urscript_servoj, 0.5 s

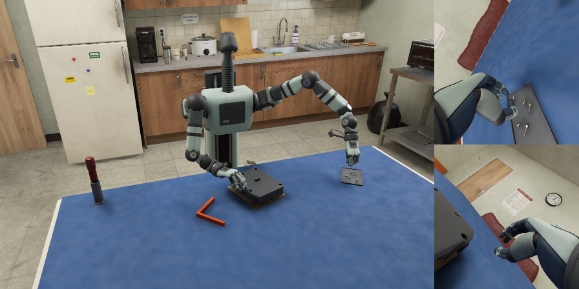R joints 120 3 -13 99 -64 45 -50, 621 -117 862, 60 35 -72, 62 36 70, 18, tips 13 24 105, 20 55 105, 5 54 106, -8 34 56. L joints 132 26 -31 81 -38 -16 -35, 554 448 836, 0 3 -100, -96 28 1, 4, tips 14 -27 91, 15 -52 92, 5 -36 62, -8 -34 56. Torso joints 604. Base. Camera 1668 -482 1615, -87 22 -44, 26 96 -3
servoj([2.0857, 0.0493, -0.2210, 1.7346, -1.1214, 0.7790, -0.8754]) # right
rq_move(197) # right
set_thumb([0.013, 0.024, 0.105]) # right
set_index([0.020, 0.055, 0.105]) # right
set_middle([0.005, 0.054, 0.106]) # right
set_ring([-0.008, 0.034, 0.056]) # right
servoj([2.3123, 0.4623, -0.5498, 1.4212, -0.6559, -0.2840, -0.6046]) # left
rq_move(242) # left
set_thumb([0.014, -0.027, 0.091]) # left
set_index([0.015, -0.052, 0.092]) # left
set_middle([0.005, -0.036, 0.062]) # left
set_ring([-0.008, -0.034, 0.056]) # left
set_torso([0.604])
set_base([0.000, 0.000, 0.0000])

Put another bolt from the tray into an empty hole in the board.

servoj([2.0851, 0.0502, -0.2215, 1.7343, -1.1224, 0.7789, -0.8760]) # right
set_thumb([0.013, 0.023, 0.105]) # right
set_index([0.021, 0.055, 0.105]) # right
set_middle([0.005, 0.055, 0.106]) # right
set_ring([-0.009, 0.034, 0.056]) # right
servoj([2.1849, 0.6238, -0.5158, 1.2290, -0.6833, -0.3347, -0.5952]) # left
rq_move(243) # left
set_index([0.015, -0.051, 0.092]) # left
set_base([0.000, 0.000, 0.0002])
